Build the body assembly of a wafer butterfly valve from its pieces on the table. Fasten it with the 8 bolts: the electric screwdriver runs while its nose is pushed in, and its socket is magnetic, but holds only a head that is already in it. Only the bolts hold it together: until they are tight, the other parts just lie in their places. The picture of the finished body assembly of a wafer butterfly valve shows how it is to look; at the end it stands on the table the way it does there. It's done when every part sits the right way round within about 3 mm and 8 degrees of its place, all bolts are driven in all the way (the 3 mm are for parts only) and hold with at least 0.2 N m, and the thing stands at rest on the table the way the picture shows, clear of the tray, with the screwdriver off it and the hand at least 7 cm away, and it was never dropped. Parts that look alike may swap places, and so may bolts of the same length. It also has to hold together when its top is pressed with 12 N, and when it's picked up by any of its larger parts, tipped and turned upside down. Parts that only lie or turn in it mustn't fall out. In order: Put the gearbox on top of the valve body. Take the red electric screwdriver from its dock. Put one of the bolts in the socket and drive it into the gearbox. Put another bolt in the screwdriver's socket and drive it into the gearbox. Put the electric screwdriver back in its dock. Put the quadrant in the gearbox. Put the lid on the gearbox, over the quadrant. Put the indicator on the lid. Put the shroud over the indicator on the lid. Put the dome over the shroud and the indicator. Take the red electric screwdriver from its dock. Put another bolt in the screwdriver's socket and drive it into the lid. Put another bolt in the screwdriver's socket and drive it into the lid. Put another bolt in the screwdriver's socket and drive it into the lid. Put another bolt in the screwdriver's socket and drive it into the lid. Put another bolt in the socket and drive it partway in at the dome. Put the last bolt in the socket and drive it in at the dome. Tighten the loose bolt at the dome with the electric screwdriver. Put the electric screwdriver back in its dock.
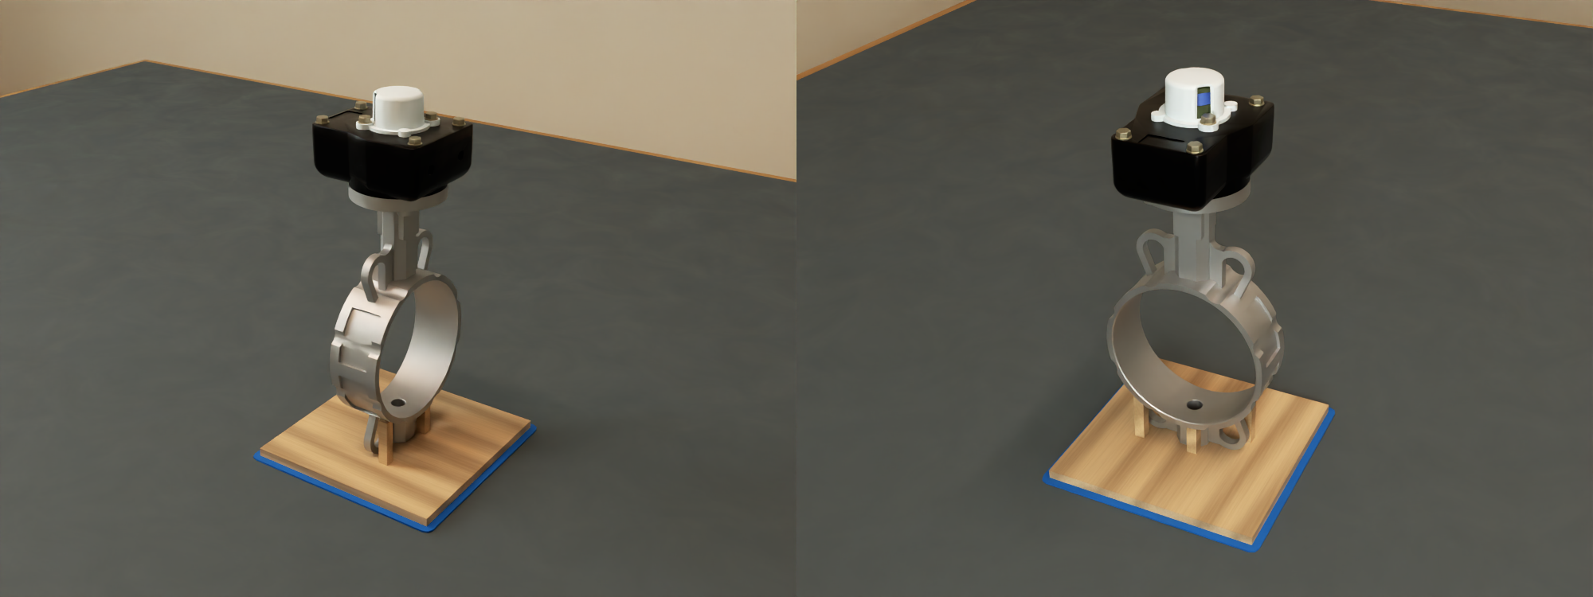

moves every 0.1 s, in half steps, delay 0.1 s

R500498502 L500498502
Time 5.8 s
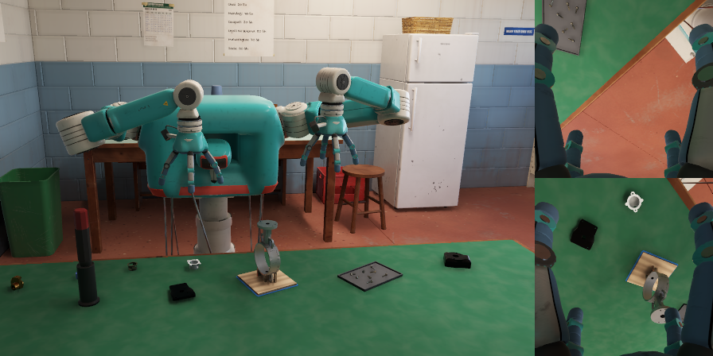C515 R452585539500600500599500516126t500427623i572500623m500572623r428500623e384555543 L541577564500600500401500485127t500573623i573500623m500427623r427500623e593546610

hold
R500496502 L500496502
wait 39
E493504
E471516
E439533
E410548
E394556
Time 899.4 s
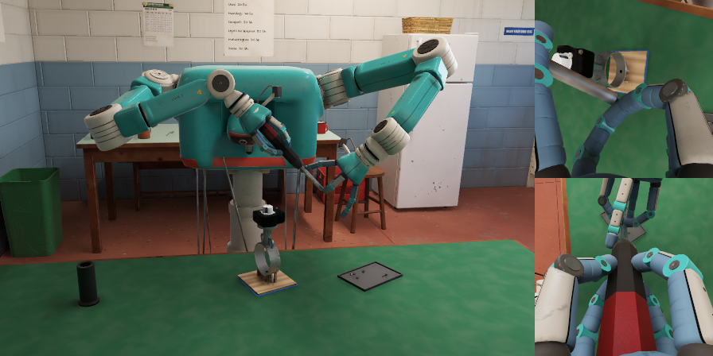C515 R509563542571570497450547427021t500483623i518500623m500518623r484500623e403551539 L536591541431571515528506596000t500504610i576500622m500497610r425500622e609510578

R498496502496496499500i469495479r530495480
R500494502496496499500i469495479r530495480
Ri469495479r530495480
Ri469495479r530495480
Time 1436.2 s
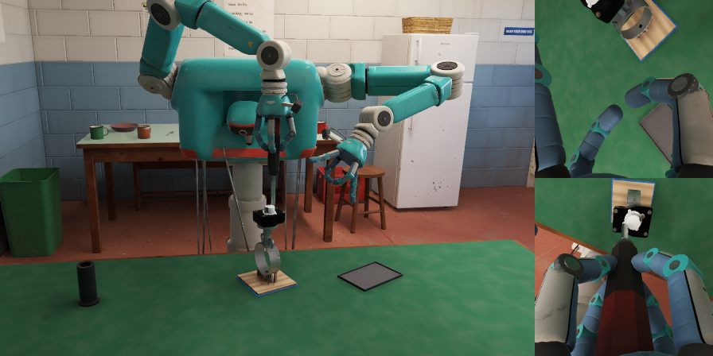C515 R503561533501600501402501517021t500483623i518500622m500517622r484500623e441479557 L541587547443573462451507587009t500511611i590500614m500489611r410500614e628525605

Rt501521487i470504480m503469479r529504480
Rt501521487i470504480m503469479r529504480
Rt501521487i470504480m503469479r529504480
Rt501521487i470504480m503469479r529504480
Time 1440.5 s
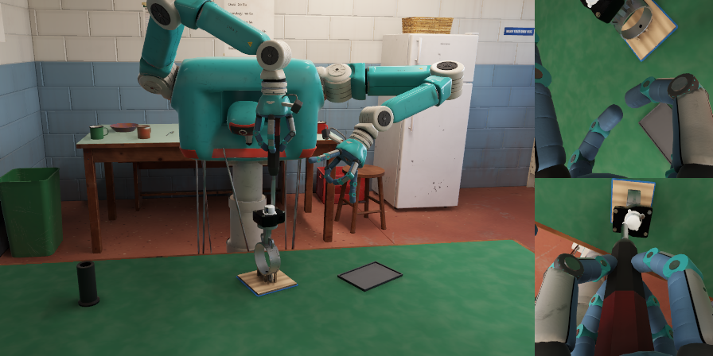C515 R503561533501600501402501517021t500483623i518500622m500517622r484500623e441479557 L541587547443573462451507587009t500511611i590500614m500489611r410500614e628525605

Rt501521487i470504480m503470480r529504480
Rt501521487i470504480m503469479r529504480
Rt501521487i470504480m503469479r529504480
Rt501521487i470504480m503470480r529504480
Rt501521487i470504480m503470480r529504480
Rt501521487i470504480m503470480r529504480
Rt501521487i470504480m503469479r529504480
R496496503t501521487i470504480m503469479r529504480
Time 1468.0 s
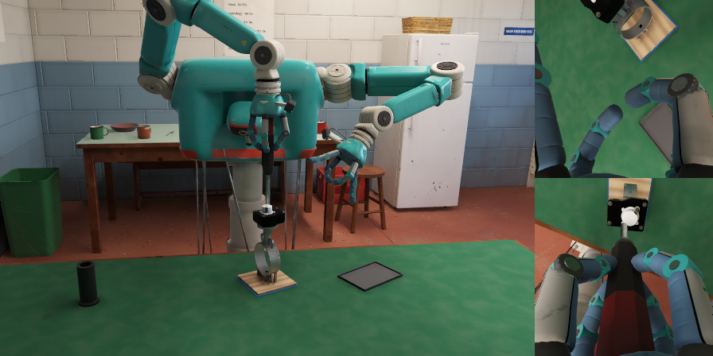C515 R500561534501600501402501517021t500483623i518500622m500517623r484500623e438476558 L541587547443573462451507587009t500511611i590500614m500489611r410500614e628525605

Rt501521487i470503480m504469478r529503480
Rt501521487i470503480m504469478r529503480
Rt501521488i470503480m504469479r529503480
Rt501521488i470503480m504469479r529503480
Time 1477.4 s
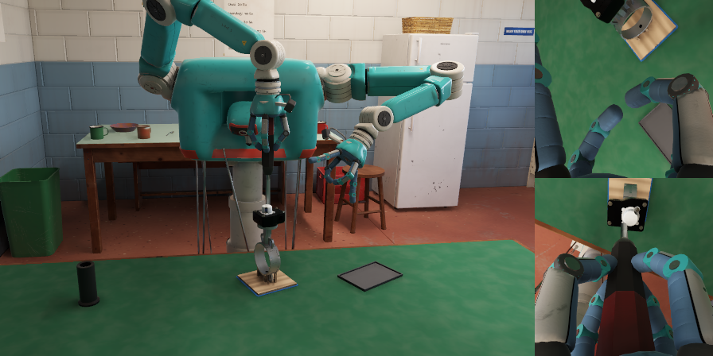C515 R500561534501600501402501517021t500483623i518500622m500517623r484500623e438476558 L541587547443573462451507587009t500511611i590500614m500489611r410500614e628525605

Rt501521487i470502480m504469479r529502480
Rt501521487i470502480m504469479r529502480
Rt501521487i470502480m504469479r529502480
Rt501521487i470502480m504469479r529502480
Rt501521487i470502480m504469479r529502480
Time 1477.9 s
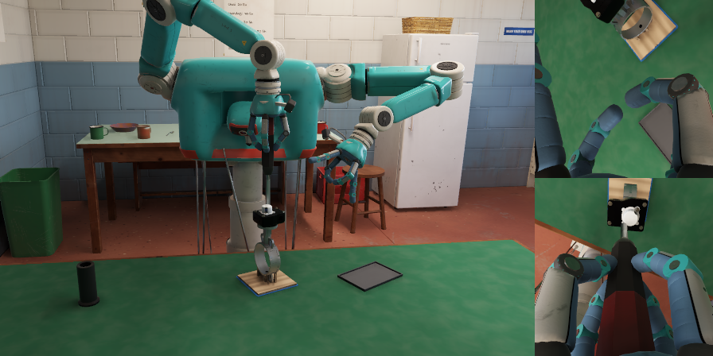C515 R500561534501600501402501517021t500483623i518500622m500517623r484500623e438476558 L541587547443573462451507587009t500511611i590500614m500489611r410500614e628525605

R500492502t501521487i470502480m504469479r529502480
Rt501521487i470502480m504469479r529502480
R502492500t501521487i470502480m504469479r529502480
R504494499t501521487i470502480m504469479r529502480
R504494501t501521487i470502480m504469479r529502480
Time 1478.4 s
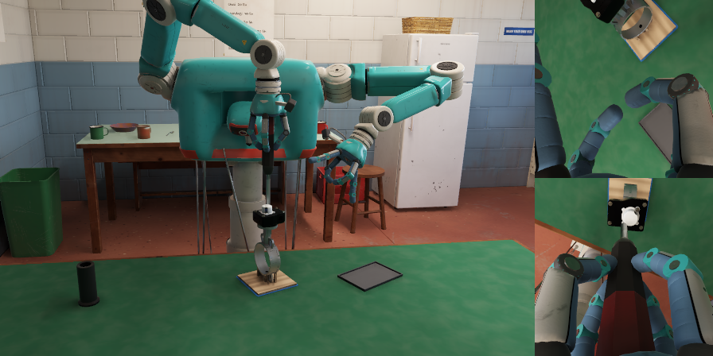C515 R500560533501600501402501517021t500483623i518500622m500517623r484500623e438476558 L541587547443573462451507587009t500511611i590500614m500489611r410500614e628525605

Rt501521487i469502480m504469479r529502480
Rt501521487i469502480m504469479r529502480
R500496502t501521487i470502480m504469479r529502480
Rt501521487i470502480m504469479r529502480
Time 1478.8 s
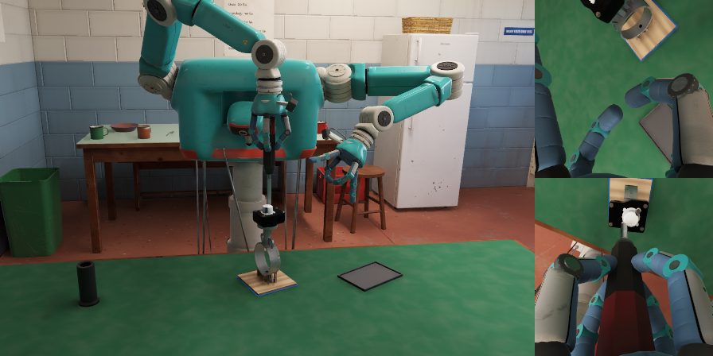C515 R501560533501600501402501517021t500483623i518500622m500517623r484500623e439476558 L541587547443573462451507587009t500511611i590500614m500489611r410500614e628525605

Rt501521487i470502480m504469479r529502480
Rt501521487i469502480m504469479r529502480
Rt501521487i469502480m504469479r529502480
Rt501521487i470502480m504469479r529502480
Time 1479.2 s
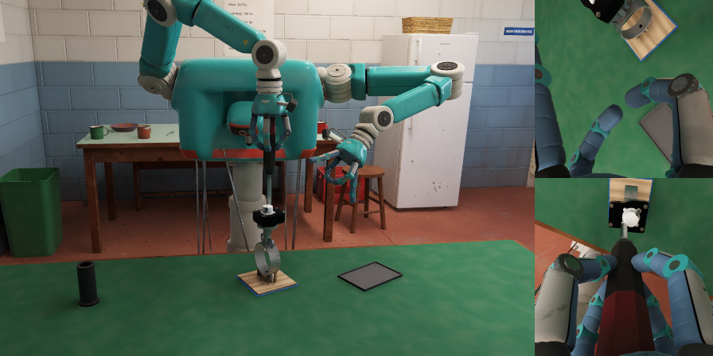C515 R501560533501600501402501517021t500483623i518500622m500517623r484500623e439477558 L541587547443573462451507587009t500511611i590500614m500489611r410500614e628525605

Rt501521487i470502480m504469479r529502480
Rt501521487i470502480m504469479r529502480
Rt501521487i469502480m504469479r529502480
Rt501521487i469502480m504469479r529502480
Rt501521487i470502480m504469479r529502480
Rt501521487i470502480m504469479r529502480
Rt501521487i470502480m504469479r529502480
Rt501521487i469502479m504469479r529502480
Rt501521487i469502479m504469479r529502480
Rt501521487i470502480m504469479r529502480
Rt501521487i470502480m504469479r529502480
Rt501521487i470502480m504469479r529502480
Rt501521487i469502479m504469479r529502480
Rt501521487i469502479m504469479r529502480
Rt501521487i470502480m504469479r529502480
Rt501521487i470502480m504469479r529502480
Rt501521487i470502480m504469479r529502480
Rt501521487i469502479m504469479r529502480
Rt501521487i469502479m504469479r529502480
Rt501521487i470502480m504469479r529502480
Rt501521487i470502480m504469479r529502480
Rt501521487i470502480m504469479r529502480
Rt501521487i469502479m504469479r529502480
Rt501521487i469502479m504469479r529502480
Rt501521487i470502480m504469479r529502480
Rt501521487i470502480m504469479r529502480
Rt501521487i470502480m504469479r529502480
Rt501521487i469502479m504469479r529502480
Rt501521487i469501479m504469479r529502480
Rt501521487i470501480m504469479r529502481
Rt501521487i470501480m504469479r529502480
Rt501521487i470501480m504469479r529502480
Rt501521487i469501479m504469479r529501480
Rt501521487i469501479m504469479r529501480
Rt501521487i470501480m504469479r529501481
Rt501521487i470501480m504469479r529501480
Rt501521487i470501480m504469479r529501480
Rt501521487i469501479m504469479r529501480
Rt501521487i469501479m504469479r529501480
Rt501521487i470501480m504469479r529501481
Rt501521487i470501480m504469479r529501480
R500496502t501521487i470501480m504469479r529501480
Rt501521487i469501479m504469479r529501480
R500496502t501521487i469501479m504469479r529501480
R500496502t501521487i470501480m504469479r529501481
Rt501521487i470501480m504469479r529501480
Rt501521487i470501480m504469479r529501480
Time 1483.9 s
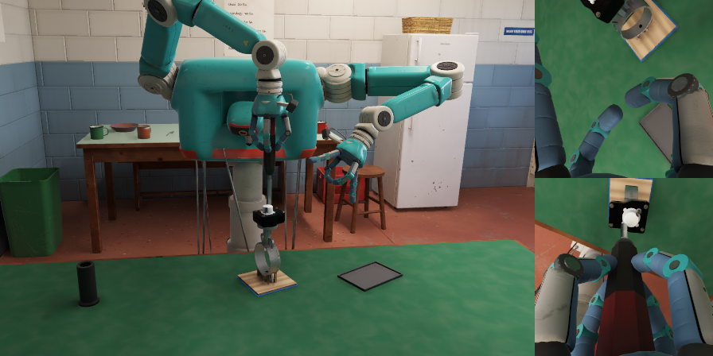C515 R501561533501600501402501517021t500483623i518500622m500517623r484500623e439477558 L541587547443573462451507587009t500511611i590500614m500489611r410500614e628525605

Rt501521487i469501479m504469479r529501480
Rt501521487i469501479m504469479r529501480
Rt501521487i470501480m504469479r529501481
Rt501521487i470501480m504469479r529501480
Rt501521487i470501480m504469479r529501480
Rt501521487i469501479m504469479r529501480
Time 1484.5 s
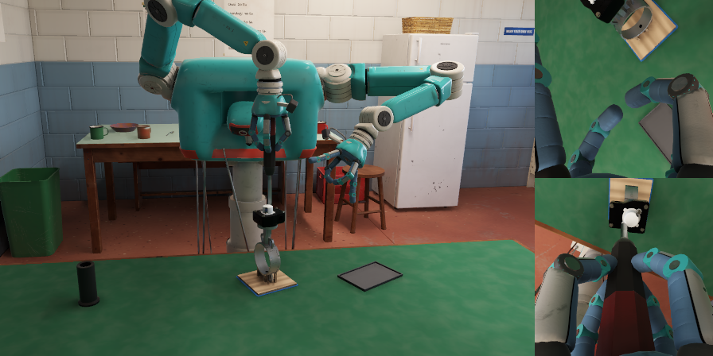C515 R501561533501600501402501517021t500483623i518500622m500517623r484500623e439477558 L541587547443573462451507587009t500511611i590500614m500489611r410500614e628525605

Rt501521487i469501479m504469479r529501480
Rt501521487i470501480m504469479r529501481
Rt501521487i470501480m504469479r529501480
Rt501521487i470501480m504469479r529501480
Rt501521487i469501479m504469479r529501480
Rt501521487i469501479m504469479r529501480
Rt501521487i469501480m504469480r529501481
Rt501521487i470501480m504469479r529501480
Rt501521487i470501480m504469479r529501480
Rt501521487i469501479m504469479r529501480
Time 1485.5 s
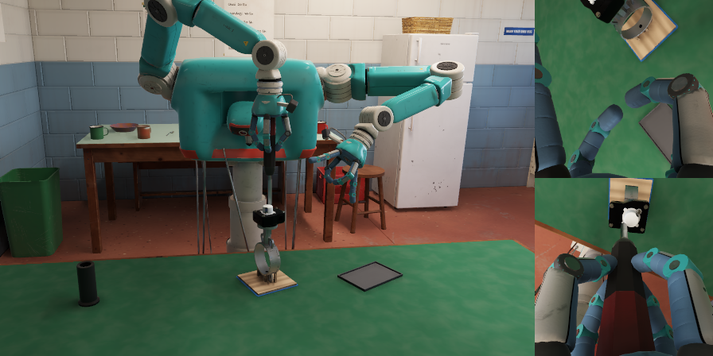C515 R501561533501600501402501517021t500483623i518500622m500517623r484500623e439477558 L541587547443573462451507587009t500511611i590500614m500489611r410500614e628525605

Rt501521487i469501479m505469479r529501480
Rt501521487i469501480m505469479r529501481
R500496502t501521487i470501480m505469479r529501480
R500502502t501521487i470501480m505469479r529501480
R500506502t501521487i469501479m505469479r529501480
R498508502t501521487i469501479m505469479r529501480
R498508502t501521487i470501480m505469479r529501480
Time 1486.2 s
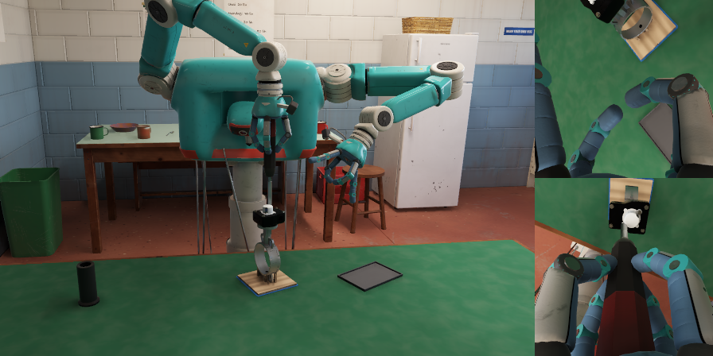C515 R501562533501600501402501517021t500483623i518500622m500517623r484500623e439477557 L541587547443573462451507587009t500511611i590500614m500489611r410500614e628525605

R499508504t501521487i470501480m505469479r529501480
R501508506t501521488i470501481m505470480r529501481
R501508506t501521487i470501481m505470480r529501481
R501508504t501521487i470501481m505470480r529501481
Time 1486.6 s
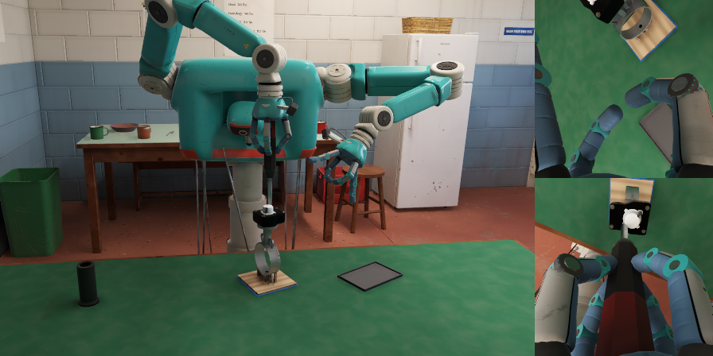C515 R501563534502600500402502517021t500483623i518500622m500517623r484500623e439477557 L541587547443573462451507587009t500511611i590500614m500489611r410500614e628525605

R498508502t501521487i470501481m505470480r529501481 L500496500
R498510502t501521487i471501481m505470480r529501480
Rt501521487i471501481m505470480r529501480
Rt501521487i471501481m505470480r529501480
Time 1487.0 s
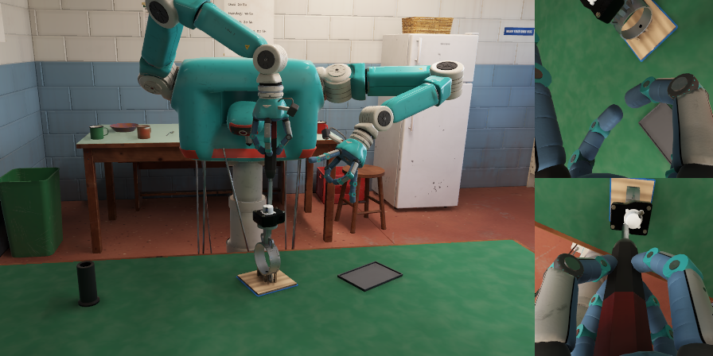C515 R502563534502600500402502517021t500483622i518500622m500517622r484500623e440478557 L541587547443573462451507587009t500511611i590500614m500489611r410500614e628525605

R496510501500500502500t501521487i471501482m505470480r529501481
Rt501521487i471501482m505470480r529501481
R498508502t501521488i471501482m505470481r529501481e509500503
Rt501521488i471501482m505470481r529501481
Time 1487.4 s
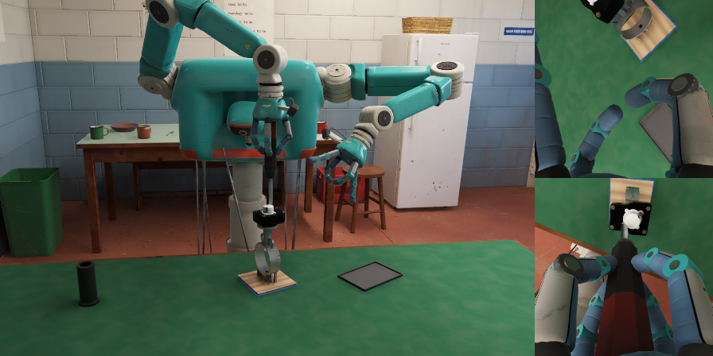C515 R501563534502600500402502517021t500483622i518500622m500517622r484500623e440478557 L541587547443573462451507587009t500511611i590500614m500489611r410500614e628525605

Rt501521488i471501482m505470481r529501481
Rt501521487i471501482m505470480r529501481
Rt501521487i471501482m505470480r529501481
R498506502t501521487i471501482m505470480r529501481
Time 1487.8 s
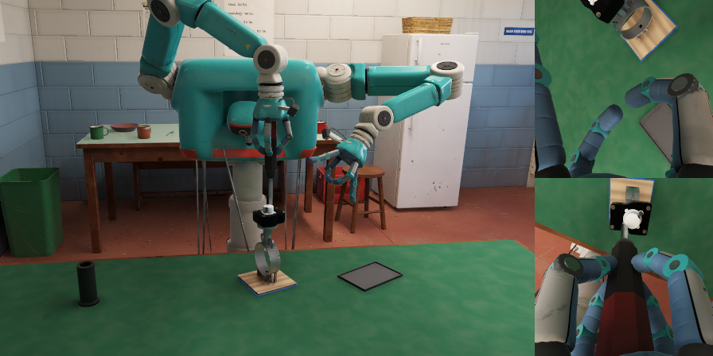C515 R501563534501600500402501517021t500483622i518500622m500517622r484500623e441477558 L541587547443573462451507587009t500511611i590500614m500489611r410500614e628525605

Rt501521488i471501482m505470481r529501481
Rt501521488i471501482m505470481r529501481
Rt501521488i471501482m505470481r529501481
Rt501521487i471501482m505470480r529501481
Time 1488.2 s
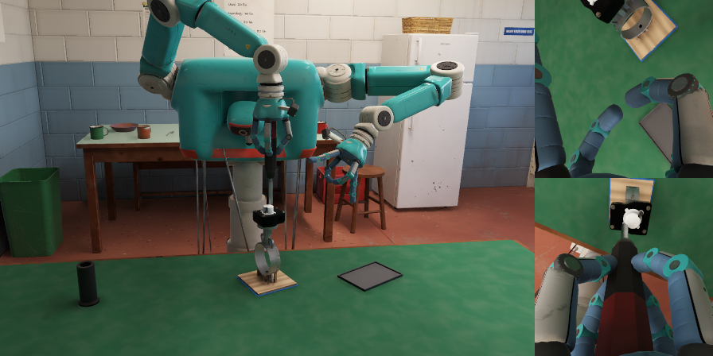C515 R501563534501600500402501517021t500483622i518500622m500517622r484500623e441477558 L541587547443573462451507587009t500511611i590500614m500489611r410500614e628525605

Rt501521487i471501482m505470480r529501481
Rt501521487i471501482m505470480r529501481
R498506502t501521488i471501482m505470481r529501481
Rt501521488i471501482m505470481r529501481
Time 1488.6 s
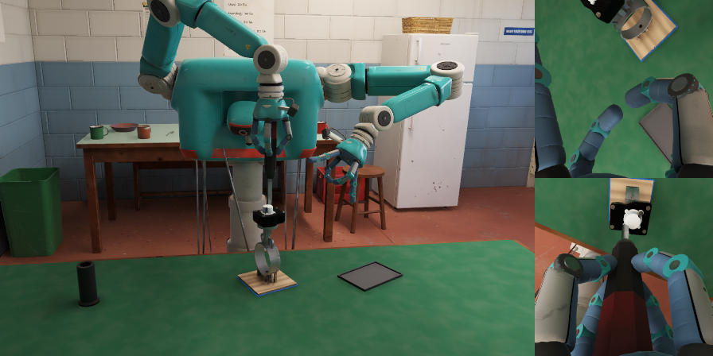C515 R501563534501600500402501517021t500483622i518500622m500517622r484500623e441477558 L541587547443573462451507587009t500511611i590500614m500489611r410500614e628525605

Rt501521487i471501482m505470480r529501481
Rt501521487i471501482m505470480r529501481
Rt501521487i471501482m505470480r529501481
Rt501521488i471501482m505470481r529501481
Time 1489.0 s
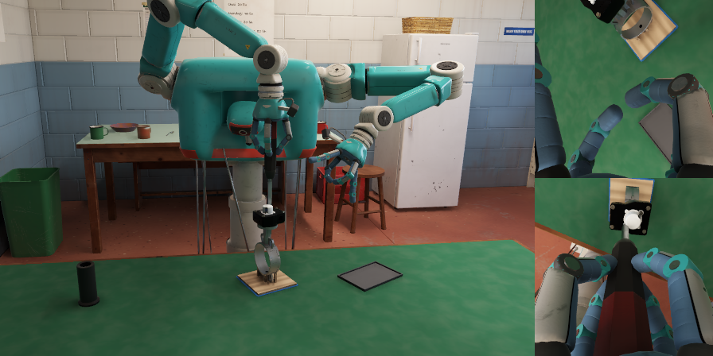C515 R501563534501600500402501517021t500483622i518500622m500517622r484500623e441477558 L541587547443573462451507587009t500511611i590500614m500489611r410500614e628525605

Rt501521488i471501482m505470481r529501481
R498506502t501521487i471501482m505470481r529501481
Rt501521487i471501482m505470481r529501481
Rt501521487i471501482m505470481r529501481
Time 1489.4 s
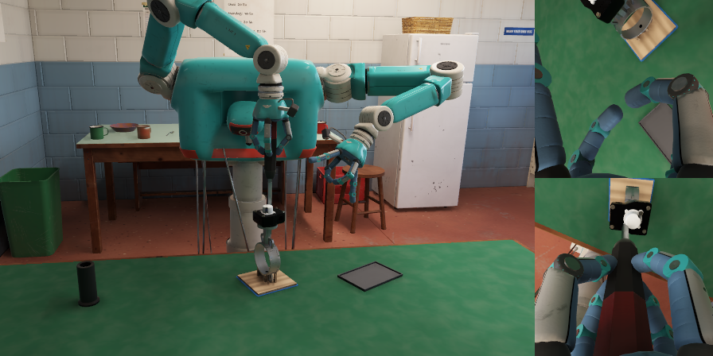C515 R501563534501600500402501517021t500483622i518500622m500517622r484500623e441477558 L541587547443573462451507587009t500511611i590500614m500489611r410500614e628525605

Rt501521487i471501482m505470481r529501481
Rt501521487i471501482m505470480r529501480
R498506502t501521487i471501482m505470480r529501480
Rt501521487i471501482m505470481r529501481
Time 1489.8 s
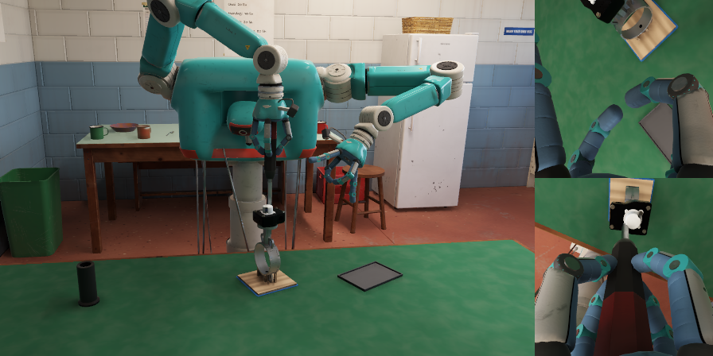C515 R501564534501600500402501517021t500483622i518500622m500517622r484500623e441477558 L541587547443573462451507587009t500511611i590500614m500489611r410500614e628525605

Rt501521487i471501482m505470481r529501481
Rt501521487i471501482m505470481r529501481
Rt501521487i471501482m505470480r529501480
R498506500t501521487i471501482m505470480r529501480
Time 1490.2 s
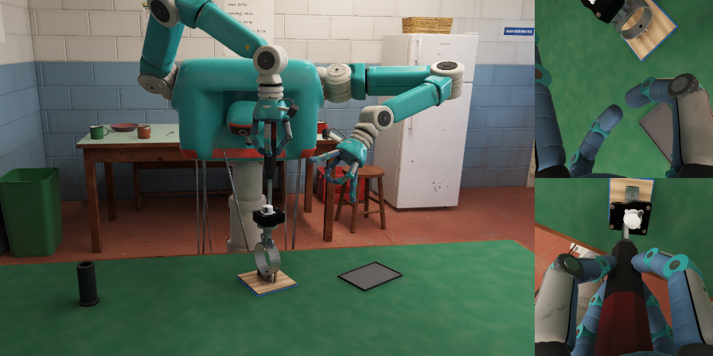C515 R501564534501600500402501517021t500483622i518500622m500517622r484500623e441477558 L541587547443573462451507587009t500511611i590500614m500489611r410500614e628525605

Rt501521487i471501482m505470480r529501480
Rt501521487i471501482m505470481r529501481
Rt501521487i471501482m505470481r529501481
R500506502t501521487i471501482m505470481r529501481
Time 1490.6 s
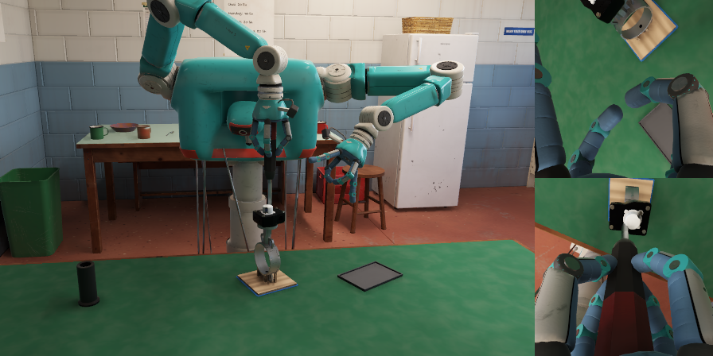C515 R501564534501600500402501517021t500483622i518500622m500517622r484500623e441477558 L541587547443573462451507587009t500511611i590500614m500489611r410500614e628525605

Rt501521487i471501482m505470480r529501480
Rt501521487i471501482m505470480r529501480
Rt501521487i471501482m505470481r529501481
R498506502t501521487i471501482m505470481r529501481
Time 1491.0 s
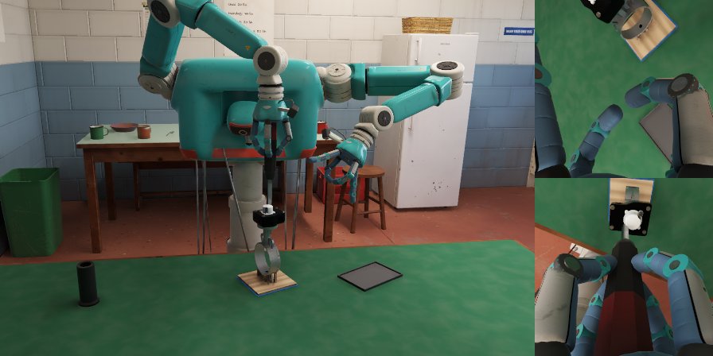C515 R501564534501600500402501517021t500483622i518500622m500517622r484500623e441477558 L541587547443573462451507587009t500511611i590500614m500489611r410500614e628525605

Rt501521487i471501482m505470481r529501481
Rt501521487i471501482m505470480r529501480
R498506502t501521487i471501482m505470480r529501480
Rt501521487i471501482m505470481r529501481
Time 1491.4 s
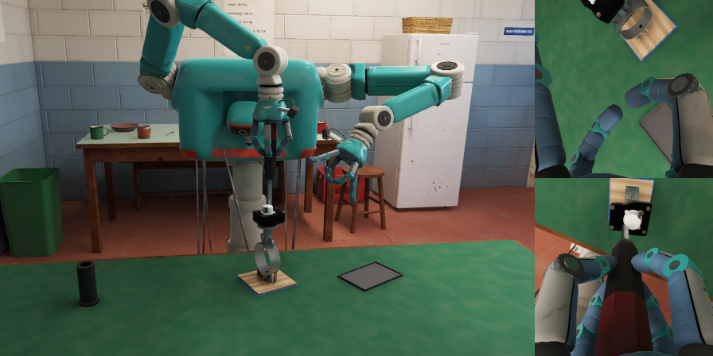C515 R501564534501600500402501517021t500483622i518500622m500517622r484500623e441477558 L541587547443573462451507587009t500511611i590500614m500489611r410500614e628525605

Rt501521487i471501482m505470481r529501481
R498506502t501521487i471501482m505470481r529501481
Rt501521487i471501482m505470480r529501480
Rt501521487i471501482m505470480r529501480
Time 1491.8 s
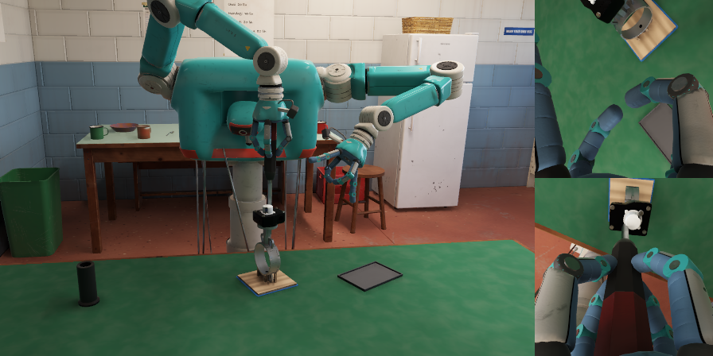C515 R501564534501600500402501517021t500483622i518500622m500517622r484500623e441477558 L541587547443573462451507587009t500511611i590500614m500489611r410500614e628525605

R498506502t501521487i471501482m505470481r529501481
Rt501521487i471501482m505470481r529501481
Rt501521487i471501482m505470481r529501481
Rt501521487i471501482m505470480r529501480
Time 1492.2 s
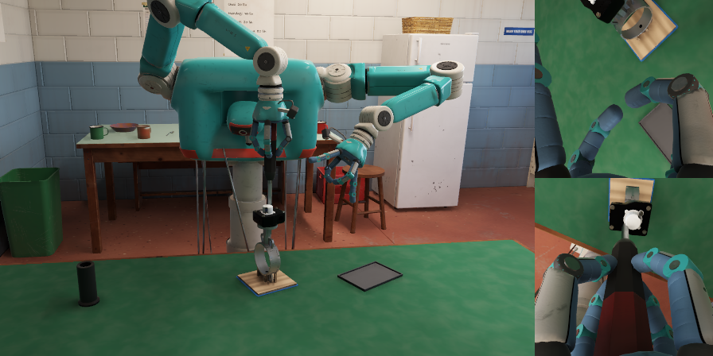C515 R501564534501600500402501517021t500483622i518500622m500517622r484500623e441477558 L541587547443573462451507587009t500511611i590500614m500489611r410500614e628525605

R498506502t501521487i471501482m505470480r529501480
Rt501521487i471501482m505470480r529501480
Rt501521487i471501482m505470481r529501481
R500506500t501521487i471501482m505470480r529501480
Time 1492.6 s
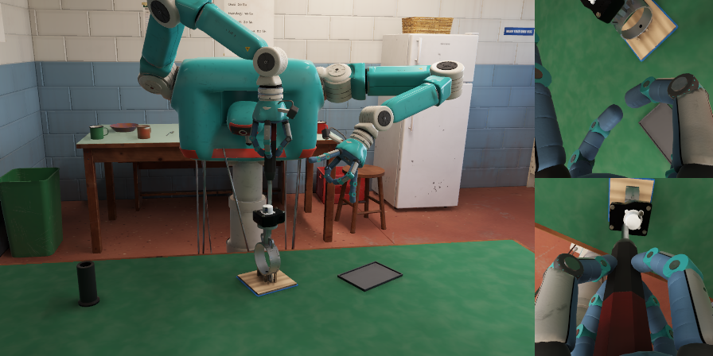C515 R501564534501600500401501517021t500483622i518500622m500517622r484500623e441477558 L541587547443573462451507587009t500511611i590500614m500489611r410500614e628525605

Rt501521487i471501482m505470480r529501480
R498506502t501521487i471501482m505470481r529501481
Rt501521487i471501482m505470481r529501481
Rt501521487i471501482m505470481r529501481
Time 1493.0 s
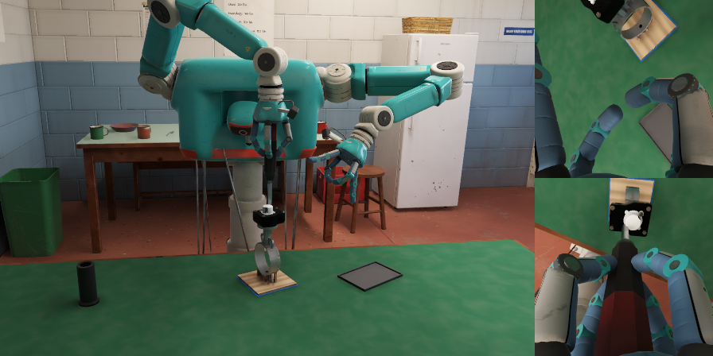C515 R501565534501600500402501517021t500483622i518500622m500517622r484500623e441478558 L541587547443573462451507587009t500511611i590500614m500489611r410500614e628525605

Rt501521487i471501482m505470480r529501480
Rt501521487i471501482m505470480r529501480
Rt501521487i471501482m505470480r529501480
Rt501521487i471501482m505470481
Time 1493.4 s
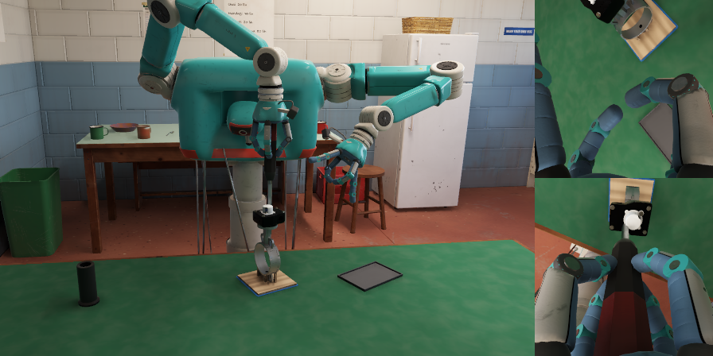C515 R501565534501600500402501517021t500483622i518500622m500517622r484500623e441477558 L541587547443573462451507587009t500511611i590500614m500489611r410500614e628525605

Rt501522487i471501482m505470481
Rt501522487i471501482m505470481
Rt501521487i471501482m505470481
Rt501521487i471501482m505470481
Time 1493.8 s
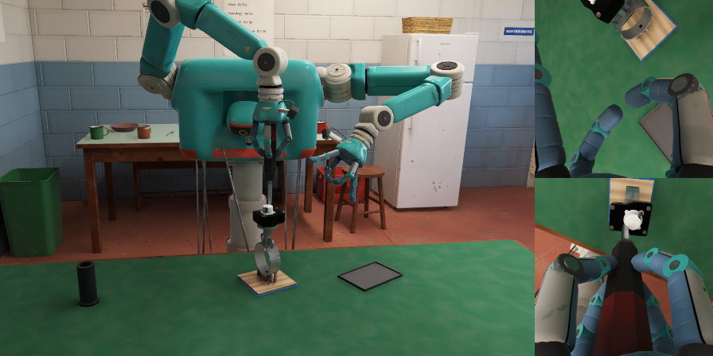C515 R501565534501600500402501517021t500483622i518500622m500517622r484500623e441477558 L541587547443573462451507587009t500511611i590500614m500489611r410500614e628525605

Rt501521487i471501482m505470480r529501480
Rt501522487i471501482m505470480r529501480
Rt501522487i471501482m505470481
Rt501522487i471501482m505470481r529501480
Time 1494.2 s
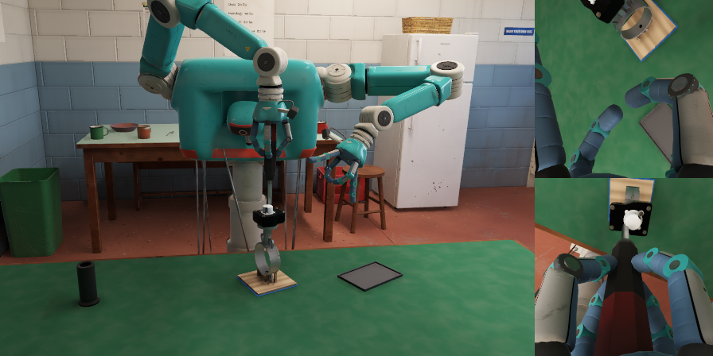C515 R501565534501600500402501517021t500483622i518500622m500517622r484500623e441477558 L541587547443573462451507587009t500511611i590500614m500489611r410500614e628525605

Rt501521487i471501482m505470481r529501480
Rt501521487i471501482m505470481
Rt501522487i471501482m505470481r529501480
Rt501522487i471501482m505470481r529501480
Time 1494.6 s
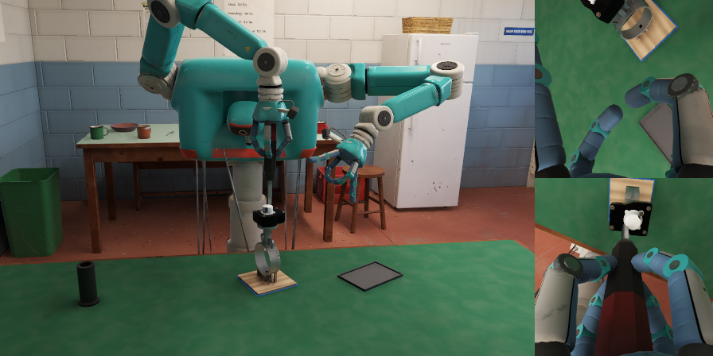C515 R501565534501600500402501517021t500483622i518500622m500517622r484500623e441477558 L541587547443573462451507587009t500511611i590500614m500489611r410500614e628525605

Rt501522487i471501482m505470481r529501480
Rt501522487i471501482m505470481r529501480
Rt501522487i471501482m505470481r529501480
Rt501522487i471501482m505470481r529501480
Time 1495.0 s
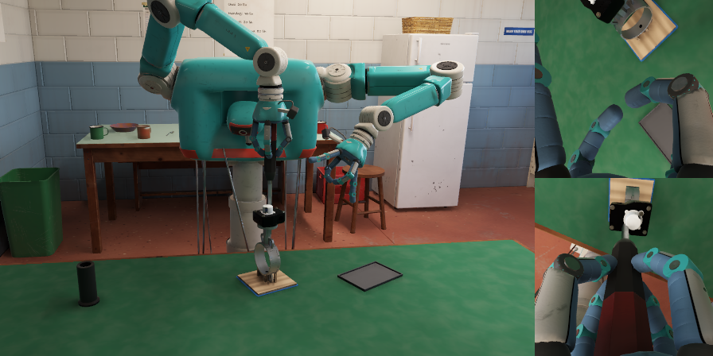C515 R501565534501600500402501517021t500483622i518500622m500517622r484500623e441477558 L541587547443573462451507587009t500511611i590500614m500489611r410500614e628525605

Rt501522487i471501482m505470481r529501480
Rt501522487i471501482m505470481r529501480
Rt501522487i471501482m505470481r529501480
Rt501522487i471501482m505470481r529501480
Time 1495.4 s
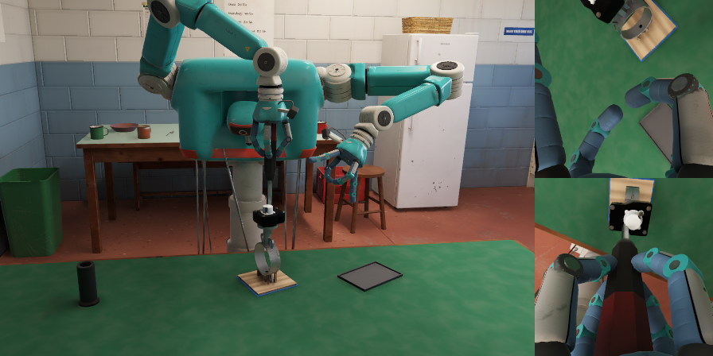C515 R501565534501600500402501517021t500483623i518500622m500517622r484500623e441477558 L541587547443573462451507587009t500511611i590500614m500489611r410500614e628525605

Rt501522487i471501482m505470481r529501480
Rt501522487i471501482m505470481r529501480
Rt501522487i471501482m505470481r529501480
Rt501522487i471501482m505470481r529501480
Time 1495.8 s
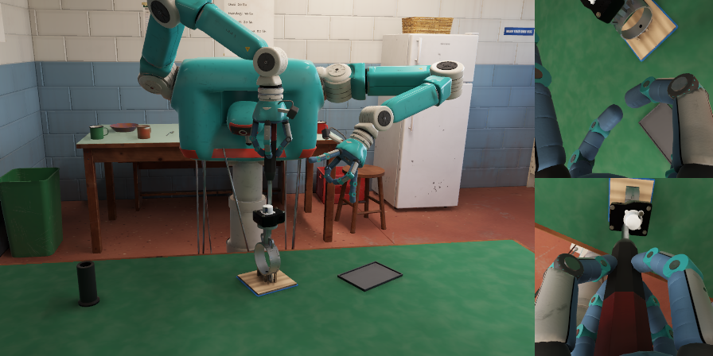C515 R501565534501600500402501517021t500483623i518500622m500517622r484500623e441477558 L541587547443573462451507587009t500511611i590500614m500489611r410500614e628525605

Rt501522487i471501482m505470481r529501480
Rt501522487i471501482m505470481r529501480
Rt501522487i471501482m505470481r529501480
Rt501522487i471501482m505470481r529501480
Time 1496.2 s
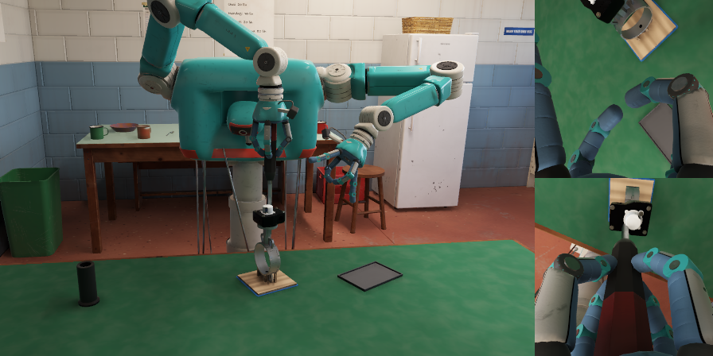C515 R501565534501600500402501517021t500483622i518500622m500517622r484500623e441477558 L541587547443573462451507587009t500511611i590500614m500489611r410500614e628525605

Rt501522487i471501482m505470481r529501480
Rt501522487i471501482m505470481r529501480
Rt501522487i471501482m505470481r529501480
Rt501522487i471501482m505470481
